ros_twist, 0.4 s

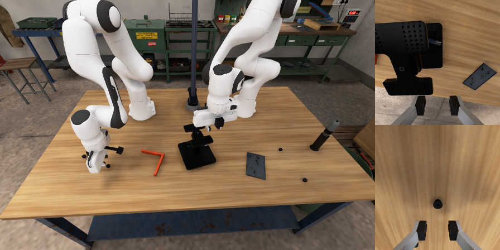R 483 -477 65, 0 0 -100, 100 1 0, 32. L 438 57 220, 6 0 -100, -22 97 -1, 36. Camera 991 -105 770, -72 5 -69, 6 100 1

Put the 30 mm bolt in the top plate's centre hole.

right_twist: {linear: {x: 0.000, y: 0.000, z: 0.000}, angular: {x: 0.00, y: 0.00, z: 0.00}}
right_gripper: {position: 0.032}
left_twist: {linear: {x: 0.038, y: 0.196, z: -0.092}, angular: {x: 0.00, y: -0.16, z: -0.16}}
left_gripper: {position: 0.023}
